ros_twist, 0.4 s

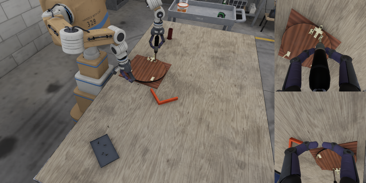R 431 -252 122, 15 10 -98, -89 45 -9, 9, tips 0 -13 130, 0 12 130. L 484 127 151, 2 -3 -100, 87 50 0, 23, tips 0 20 146, 0 -20 146. Base. Camera 756 -962 824, -25 65 -71, 93 36 1

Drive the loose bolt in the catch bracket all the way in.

right_twist: {linear: {x: 0.000, y: 0.000, z: 0.000}, angular: {x: 0.00, y: 0.00, z: 0.00}}
right_gripper: {position: 0.009}
right_thumb: {thumb_x: 0.000, thumb_y: 0.000, thumb_z: 0.000}
right_index: {index_x: 0.000, index_y: 0.000, index_z: 0.000}
left_twist: {linear: {x: 0.002, y: 0.001, z: 0.011}, angular: {x: 0.00, y: 0.00, z: 0.00}}
left_gripper: {position: 0.009}
left_thumb: {thumb_x: 0.000, thumb_y: 0.000, thumb_z: 0.000}
left_index: {index_x: 0.000, index_y: 0.000, index_z: 0.000}
cmd_vel: {linear: {x: 0.000, y: 0.000}, angular: {z: 0.000}}
